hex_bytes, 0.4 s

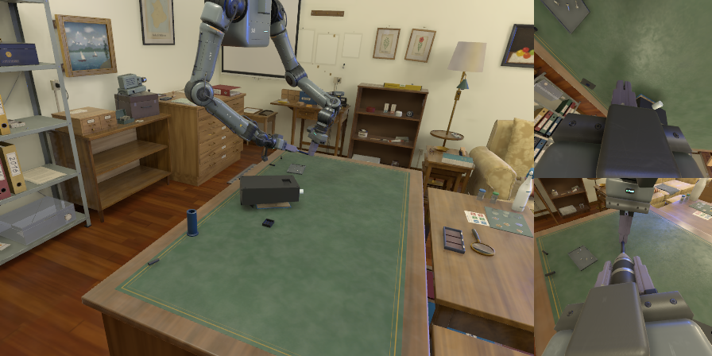R 146 515 1590, 78 38 51, 59 -16 -79, 37. L 264 561 1665, -27 96 -1, 50 13 -86, 1. Base. Camera 750, 2 40 92, 100 -5 0

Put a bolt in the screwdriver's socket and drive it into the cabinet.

8008008007FB7FD7F5B5A7F38037DB8018F17FBFF5800800800
